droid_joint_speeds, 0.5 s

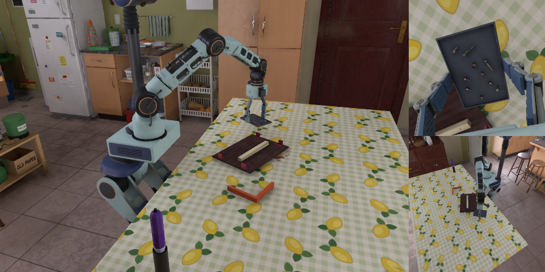R joints -37 49 25 76 -22 60 -76, 402 468 78, 0 0 -100, 62 78 0, 95. Torso joints 278. Base. Camera 677 -1083 726, -31 85 -43, 94 33 -3

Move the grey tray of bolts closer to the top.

[0.00, -0.09, 0.16, 0.28, -0.12, -0.11, -0.40, 0.38, 0.000, 0.000, 0.000, 0.000]
